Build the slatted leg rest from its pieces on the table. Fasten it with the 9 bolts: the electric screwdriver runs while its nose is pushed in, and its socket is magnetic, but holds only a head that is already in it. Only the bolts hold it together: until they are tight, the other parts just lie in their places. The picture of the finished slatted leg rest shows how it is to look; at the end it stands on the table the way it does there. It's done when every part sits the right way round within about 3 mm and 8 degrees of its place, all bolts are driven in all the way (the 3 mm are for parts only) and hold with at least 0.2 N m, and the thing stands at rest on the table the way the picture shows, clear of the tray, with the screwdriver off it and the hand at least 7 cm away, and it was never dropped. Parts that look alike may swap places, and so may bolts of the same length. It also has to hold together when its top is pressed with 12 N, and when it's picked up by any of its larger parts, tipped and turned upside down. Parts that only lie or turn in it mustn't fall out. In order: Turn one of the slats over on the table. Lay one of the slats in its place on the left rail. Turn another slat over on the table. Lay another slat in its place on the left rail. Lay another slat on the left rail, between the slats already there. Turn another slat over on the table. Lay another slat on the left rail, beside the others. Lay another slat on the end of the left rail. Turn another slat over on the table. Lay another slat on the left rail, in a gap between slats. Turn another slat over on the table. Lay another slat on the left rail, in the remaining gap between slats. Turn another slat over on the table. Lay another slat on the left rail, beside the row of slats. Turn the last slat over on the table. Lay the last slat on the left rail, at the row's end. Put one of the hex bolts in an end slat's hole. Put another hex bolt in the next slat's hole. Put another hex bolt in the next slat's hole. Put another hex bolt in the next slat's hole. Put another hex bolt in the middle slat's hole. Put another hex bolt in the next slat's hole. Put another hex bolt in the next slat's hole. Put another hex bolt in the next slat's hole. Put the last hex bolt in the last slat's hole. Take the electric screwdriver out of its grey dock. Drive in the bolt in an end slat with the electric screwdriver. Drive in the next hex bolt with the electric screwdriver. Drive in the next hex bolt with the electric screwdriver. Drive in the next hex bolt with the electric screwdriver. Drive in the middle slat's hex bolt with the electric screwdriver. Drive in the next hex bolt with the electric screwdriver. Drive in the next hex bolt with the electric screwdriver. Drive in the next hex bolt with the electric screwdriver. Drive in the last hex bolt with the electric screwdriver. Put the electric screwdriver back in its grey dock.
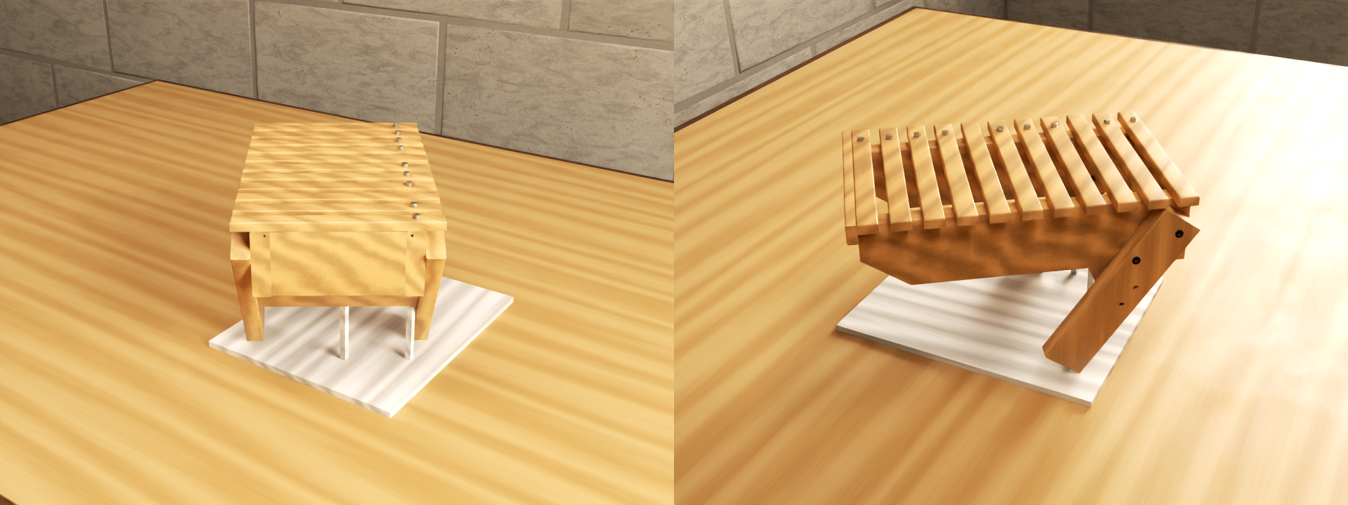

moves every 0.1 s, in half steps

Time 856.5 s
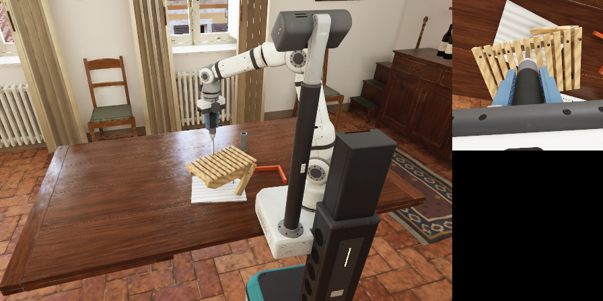C530 R485646542498600499583502556031e562558498

R500506500
hold
R500508500
hold
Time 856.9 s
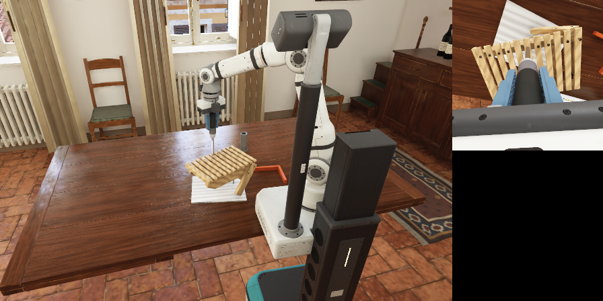C530 R485646542498600498583502556031e562558498

hold
hold
hold
hold
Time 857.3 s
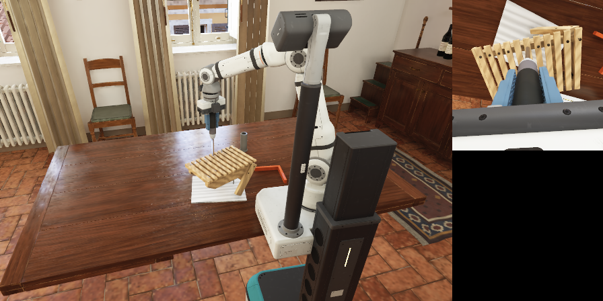C530 R485646542498600498583502556031e562558498

hold
R500508500
hold
hold
